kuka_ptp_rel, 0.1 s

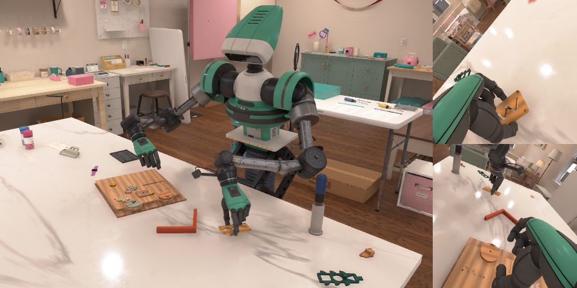R joints 44 35 -29 90 87 -77 -38, 513 -105 115, -14 28 -95, 37 91 21, 28, tips 16 17 107, 16 77 107, 6 43 74, -10 40 66, -21 39 59. L joints 41 36 -38 96 9 -106 92, 543 306 46, 1 2 -100, -40 -92 -2, 27, tips 15 -18 124, 15 -75 126, 6 -45 65, -10 -43 57, -22 -41 52. Torso joints 229. Base. Camera 1370 989 713, -70 -64 -34, -68 73 2

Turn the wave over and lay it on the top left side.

R: PTP_REL {A1 -4.18, A2 0.02, A3 3.73, A4 2.84, A5 3.79, A6 2.76, A7 -0.64}
R: GRIP(21.0)
R: SET_thumb({thumb_x 1.1, thumb_y 3.5, thumb_z -0.2})
R: SET_index({index_x 1.0, index_y -4.3, index_z -1.0})
R: SET_middle({middle_x 0.0, middle_y 0.0, middle_z -2.1})
R: SET_ring({ring_x 0.0, ring_y 0.0, ring_z -2.1})
R: SET_little({little_x -0.2, little_y 0.0, little_z -1.1})
L: PTP_REL {A1 -0.30, A2 0.59, A3 1.58, A4 2.04, A5 1.77, A6 -0.30, A7 -0.17}
L: GRIP(11.6)
